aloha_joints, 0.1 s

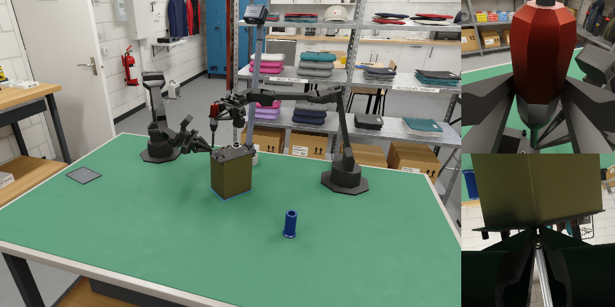R joints 36 1 124 92 57 63, 291 -94 957, -11 95 -29, -99 -9 8, 2. L joints 83 18 74 -73 53 -97, 285 -74 1095, 83 -49 -25, -50 -86 3, 33. Camera 1341 318 1507, -85 -26 -45, -29 96 0
[1.445, 0.307, 1.295, -1.274, 0.925, -1.695, 0.50, 0.622, 0.021, 2.160, 1.612, 0.993, 1.105, 0.03]

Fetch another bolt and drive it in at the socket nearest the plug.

[1.445, 0.319, 1.262, -1.245, 0.938, -1.739, 0.34, 0.622, 0.021, 2.160, 1.612, 0.994, 1.105, 0.00]
